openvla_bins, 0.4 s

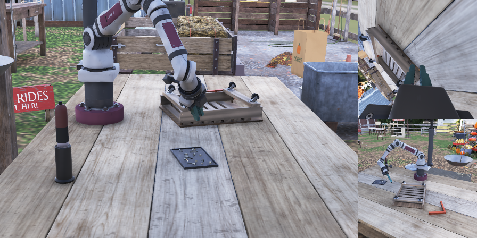R 63 -13 1477, 19 49 85, -62 73 -28, 10. Camera 475, 2 -96 -28

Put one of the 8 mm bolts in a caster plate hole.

141 130 125 177 217 161 33
